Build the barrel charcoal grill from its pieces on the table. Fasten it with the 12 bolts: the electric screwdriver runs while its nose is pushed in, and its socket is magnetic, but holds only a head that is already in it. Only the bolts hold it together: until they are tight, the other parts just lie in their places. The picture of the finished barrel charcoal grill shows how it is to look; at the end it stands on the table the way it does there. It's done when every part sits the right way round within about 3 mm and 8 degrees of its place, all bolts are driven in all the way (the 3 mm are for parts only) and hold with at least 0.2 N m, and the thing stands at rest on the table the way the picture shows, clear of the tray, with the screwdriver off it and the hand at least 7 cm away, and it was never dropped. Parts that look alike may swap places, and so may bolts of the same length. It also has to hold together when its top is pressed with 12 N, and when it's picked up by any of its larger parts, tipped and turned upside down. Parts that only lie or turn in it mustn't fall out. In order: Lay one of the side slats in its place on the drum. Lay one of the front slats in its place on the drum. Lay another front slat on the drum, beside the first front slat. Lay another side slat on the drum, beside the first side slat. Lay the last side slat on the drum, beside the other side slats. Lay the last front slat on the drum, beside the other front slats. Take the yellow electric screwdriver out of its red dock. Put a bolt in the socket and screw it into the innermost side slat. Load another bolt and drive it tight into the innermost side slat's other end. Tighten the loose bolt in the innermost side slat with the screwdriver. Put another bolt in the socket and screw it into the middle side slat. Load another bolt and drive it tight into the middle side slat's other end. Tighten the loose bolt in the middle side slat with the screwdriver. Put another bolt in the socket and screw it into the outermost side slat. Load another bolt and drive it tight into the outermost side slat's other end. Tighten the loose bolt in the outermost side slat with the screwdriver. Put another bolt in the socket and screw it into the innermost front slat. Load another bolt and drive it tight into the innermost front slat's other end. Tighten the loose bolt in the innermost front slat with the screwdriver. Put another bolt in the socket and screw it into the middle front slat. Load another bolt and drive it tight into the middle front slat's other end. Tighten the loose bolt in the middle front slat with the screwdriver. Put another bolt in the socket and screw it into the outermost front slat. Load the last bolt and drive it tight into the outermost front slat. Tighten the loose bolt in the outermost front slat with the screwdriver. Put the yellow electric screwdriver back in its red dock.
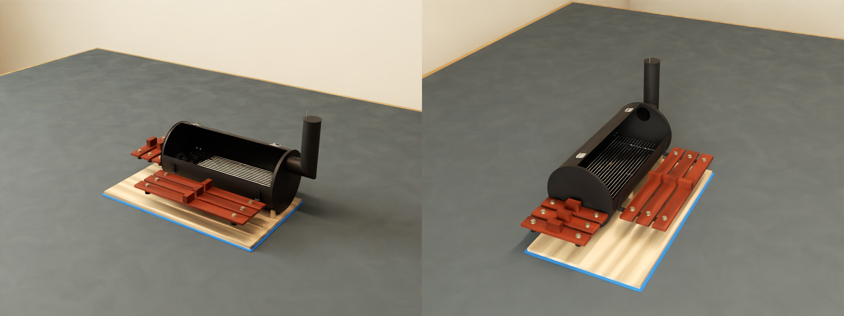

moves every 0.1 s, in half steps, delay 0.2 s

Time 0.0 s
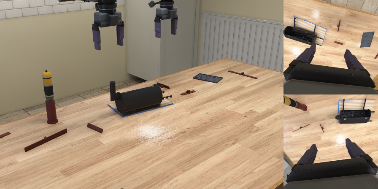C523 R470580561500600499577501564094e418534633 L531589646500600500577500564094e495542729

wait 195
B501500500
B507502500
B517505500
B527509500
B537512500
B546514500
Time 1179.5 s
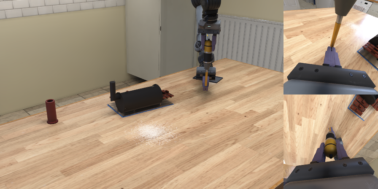C523 R577600621505599512406501533035e514490602 L578649621486543411401501516001e585554726

R501498498499522502500
R501498498500532500500
R500498500500534500500
R500498500500530500500
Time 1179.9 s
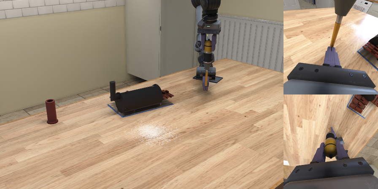C523 R577600621507599511412501548035e513491601 L578649621486543411401501516002e585554726

R500500500500514500500
R501500498500498500500
hold
hold
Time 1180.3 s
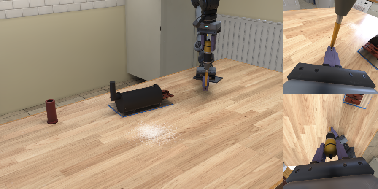C523 R577600621508599510419501559035e511493600 L578649621486543411401501517002e585554726

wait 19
L500500500500500500515
L500500500500500500507
R500500500500498500500
hold
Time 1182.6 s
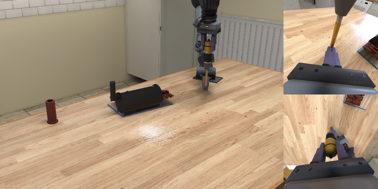C523 R577600621508599510418501557035e512492600 L577650621486543411401501516002e585554726

R500494500 L501500503
R500474500 L505504521
R497454501501502498500 L511506547
R472450506507504494500 L526496570504500500500
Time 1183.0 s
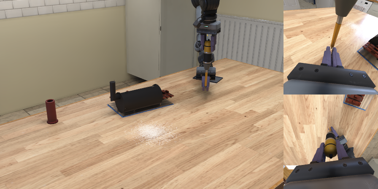C523 R577598621508599510418501557035e511491600 L578650623486543411401501516008e585554727

R441460513514508491500e417480444 L541482581509500499500
R419482515518514488500 L553466579516500498500
R407502519518516488500 L560454573523502496500
R398508518511516494500e394512465 L565448569526502495500
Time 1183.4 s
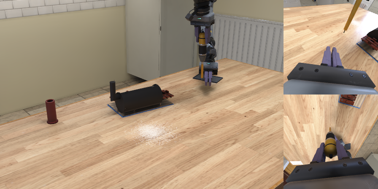C523 R566590623516597517422501562035e495488589 L586646640487550414401501516008e600549745

R397504516502516501500 L564448568528500494500
R396498513494518509500 L563452570528500494500
R395498510488518515500 L562454572527502496500
R412512506487512516500e480496496 L560456571525502497500
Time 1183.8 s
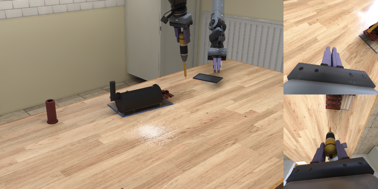C523 R543592627519597517431501572035e474490583 L600634656489567426401502517008e617533759

R431532505488508515500 L557458568520500497500
R458538503492504510500 L545468554512500498500
R484532502 L530478538504500500500
R499520497 L517488517502500501500
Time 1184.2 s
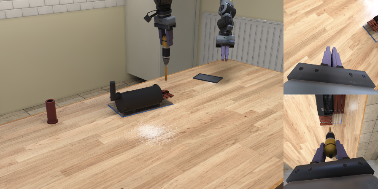C523 R527598628510599507436501577035e472491583 L612625672490577437402502517008e624519769

R499510497
L500500500
hold
R503498499
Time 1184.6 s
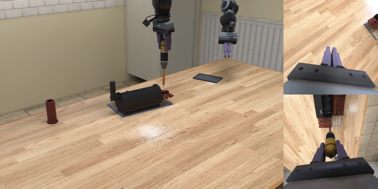C523 R527601628510599507436501577035e472493583 L613624673490578438402501517008e625517771

hold
R500498500
hold
hold
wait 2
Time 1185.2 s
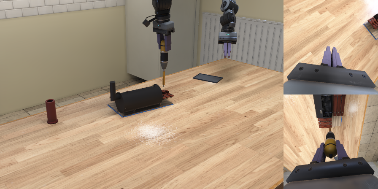C523 R527601628510599507436501577035e472494583 L613624673490578438402501517008e625517771

hold
hold
hold
hold
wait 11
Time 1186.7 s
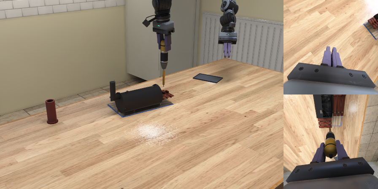C523 R527601628510599507436501577035e472494583 L613624673490578438402501517008e625517771

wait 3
R500506500
R498514499
R498514499
R500512500
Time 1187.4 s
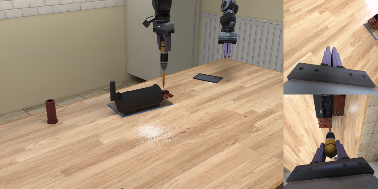C523 R527602628510599507436501577035e472495583 L613624673490578438402501517008e625517771

R500510500
R500508500
R501504498
R501502498
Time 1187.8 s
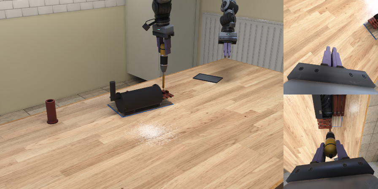C523 R527605628510599507436501577035e472496584 L613624673490578438402501517008e625517771

R500502500
R500502500
R500502500
hold
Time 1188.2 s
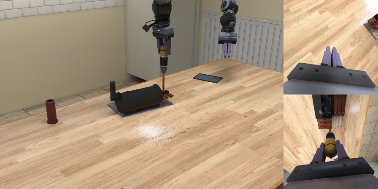C523 R527606628510599507436501577035e472497584 L613624673490578438402501517008e625517771

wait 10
R500500500
R503502499
R503504499
R500502500
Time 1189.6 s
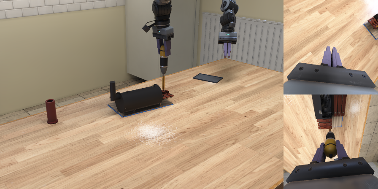C523 R527607628510599507436501577035e472498584 L613624673490578438402501517008e625517771

Re504496500
R500500500
hold
hold
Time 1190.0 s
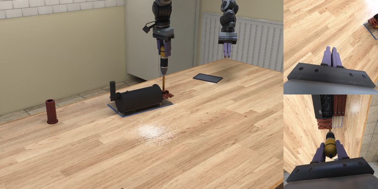C523 R527607628510599507436501577035e473497584 L613624673490578438402501517008e625517771

hold
hold
hold
hold
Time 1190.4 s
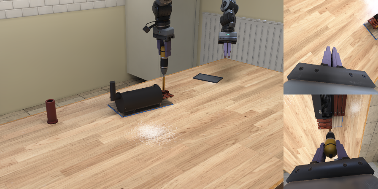C523 R527607628509599507436501577035e473497584 L613624673490578438402501517008e625517771

hold
hold
hold
hold
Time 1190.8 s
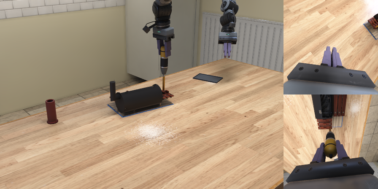C523 R527607628510599507436501577035e473497584 L613624673490578438402501517008e625517771

R499500497
hold
R501500496
R504500500
R504500501
R500500504
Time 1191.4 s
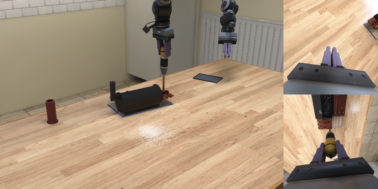C523 R527607627509599508436500577035e473497584 L613624673490578438402501517008e625517771

R499500504
R497500503
R496500500
R496500499
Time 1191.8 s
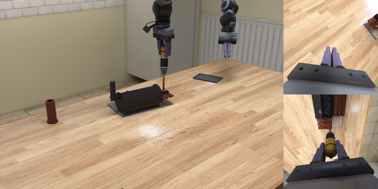C523 R527607628510599507436501577035e473498584 L613624673490578438402501517008e625517771

R500500496
hold
R503500497
R503500499
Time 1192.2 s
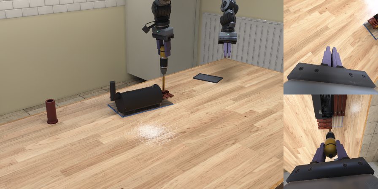C523 R527607627510599508436501577035e472497584 L613624673490578438402501517008e625517771

R502500501
R501500503
R499500504
hold
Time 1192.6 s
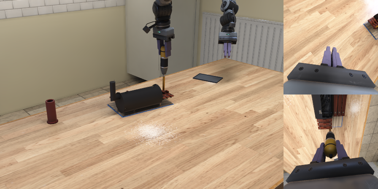C523 R527607628509599507436500577035e473498584 L613624673490578438402501517008e625517771

R497500501
R498500499
hold
R501500498
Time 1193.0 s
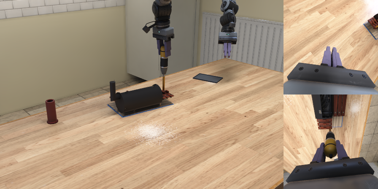C523 R527607628510599507436501577035e473498584 L613624673490578438402501517008e625517771

hold
hold
hold
hold
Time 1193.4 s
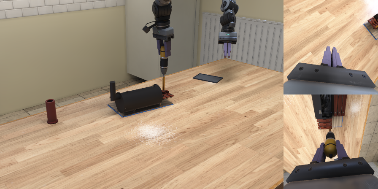C523 R527607628510599507436501577035e473498584 L613624673490578438402501517008e625517771

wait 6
R500498500
R500496500
R500494500
hold
R500498500
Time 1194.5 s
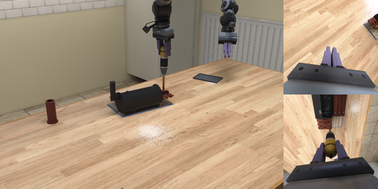C523 R527607628510599507436501577035e473497584 L613624673490578438402501517008e625517771

R500500500
R500502500
hold
R501500498
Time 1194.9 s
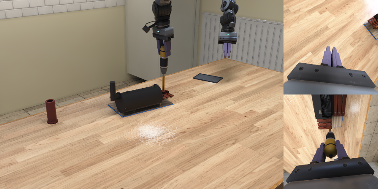C523 R527607628510599507436501577035e473498584 L613624673490578438402501517008e625517771

R501502496
hold
R504500500
R503500503
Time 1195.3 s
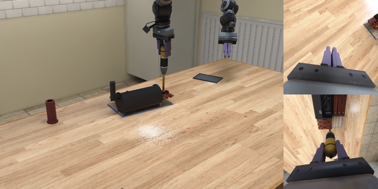C523 R527607627509599508436500577035e473498584 L613624673490578438402501517008e625517771

R500500504
R499500504
R495500502
R496500499
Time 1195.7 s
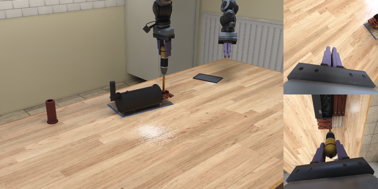C523 R527607628509599507436501577035e473498584 L613624673490578438402501517008e625517771

R497500497
hold
R501500496
hold
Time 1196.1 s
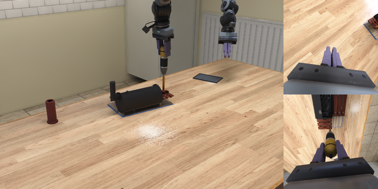C523 R527607628510599507436501577035e472498584 L613624673490578438402501517008e625517771

R503500499
R504500501
R501500503
R499500504
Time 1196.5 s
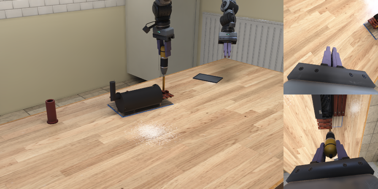C523 R527607628509599507436500577035e473498584 L613624673490578438402501517008e625517771

hold
R498502499
hold
hold
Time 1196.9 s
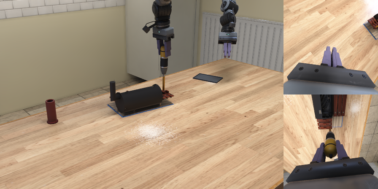C523 R527607628510599507436501577035e473498584 L613624673490578438402501517008e625517771

R500500500
hold
hold
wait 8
R500498500
